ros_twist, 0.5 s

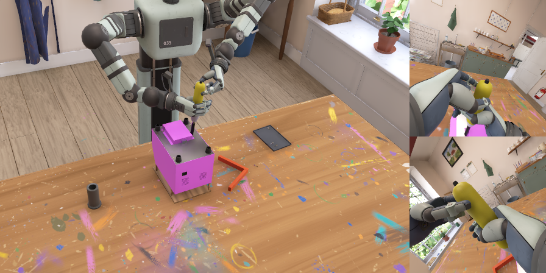R 579 -32 319, 1 100 -4, 100 -1 2, 0, tips 12 46 97, 18 38 103, 4 33 101, -10 35 101. L 577 -69 377, 23 -91 -34, -97 -24 0, 16, tips 13 -21 104, 13 -60 105, 6 -38 53, -9 -36 47. Base. Camera 1753 -579 1218, -71 32 -63, 37 93 7

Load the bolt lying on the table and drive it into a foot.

right_twist: {linear: {x: -0.001, y: -0.001, z: 0.008}, angular: {x: 0.00, y: 0.00, z: 0.00}}
right_gripper: {position: 0.000}
right_thumb: {thumb_x: 0.000, thumb_y: 0.000, thumb_z: 0.000}
right_index: {index_x: 0.000, index_y: 0.000, index_z: 0.000}
right_middle: {middle_x: 0.000, middle_y: 0.000, middle_z: 0.000}
right_ring: {ring_x: 0.000, ring_y: 0.000, ring_z: 0.000}
left_twist: {linear: {x: 0.000, y: 0.000, z: 0.008}, angular: {x: 0.00, y: 0.00, z: 0.00}}
left_gripper: {position: 0.017}
left_thumb: {thumb_x: -0.007, thumb_y: 0.074, thumb_z: 0.034}
left_index: {index_x: -0.013, index_y: -0.074, index_z: 0.034}
left_middle: {middle_x: 0.000, middle_y: 0.000, middle_z: 0.000}
left_ring: {ring_x: 0.000, ring_y: 0.000, ring_z: 0.000}
cmd_vel: {linear: {x: 0.000, y: 0.000}, angular: {z: 0.000}}
